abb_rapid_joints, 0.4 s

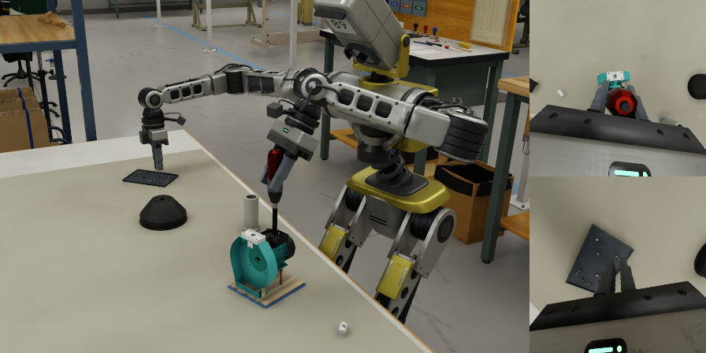R joints 35 85 -40 78 93 -86 6, 366 -561 59, 0 10 -100, 26 96 10, 10. L joints 103 37 -84 104 79 -83 53, 512 102 255, 49 -13 -86, -26 -97 -1, 30. Torso joints 321. Base. Camera 1278 920 724, -62 -68 -38, -74 67 1
T_ROB_R: MoveAbsJ [35.5,84.9,-39.6,77.8,92.5,-85.7,5.9], vmax, fine, tool0;
T_ROB_R: g_MoveTo 10.0;
T_ROB_L: MoveAbsJ [103.5,36.9,-83.8,104.3,79.5,-83.0,53.4], vmax, fine, tool0;
T_ROB_L: g_MoveTo 30.1;
Set_torso [320.9];
Set_base [0.0,0.0,0.0];

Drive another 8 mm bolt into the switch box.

T_ROB_R: MoveAbsJ [34.0,86.4,-40.6,77.0,88.5,-83.2,-0.7], vmax, fine, tool0;
T_ROB_L: MoveAbsJ [103.6,36.9,-83.7,104.3,79.5,-83.1,53.5], vmax, fine, tool0;
T_ROB_L: g_MoveTo 20.2;
Set_base [-0.2,0.0,0.0];
